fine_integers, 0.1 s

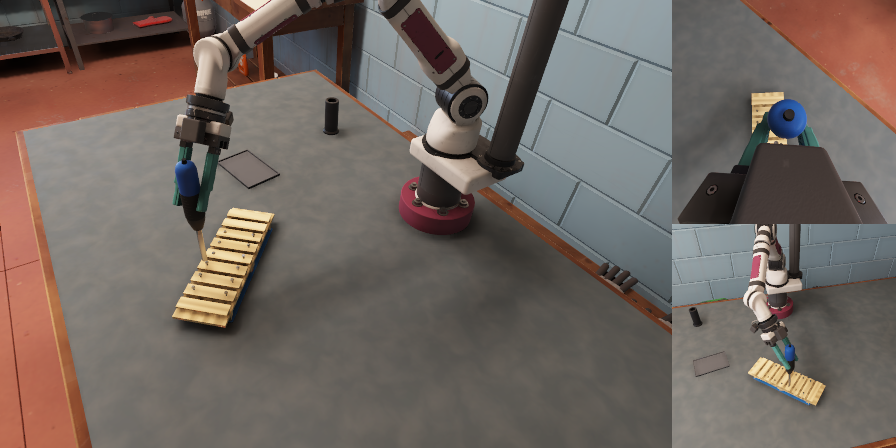R 538 -58 195, 44 37 -82, 64 -77 0, 34. Camera 667 580 685, -42 -63 -66, -85 53 4
53798,-5806,19471,-26452,-9581,-8371,3441

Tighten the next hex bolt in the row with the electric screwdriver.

53597,-5987,19085,-26449,-9578,-8378,0
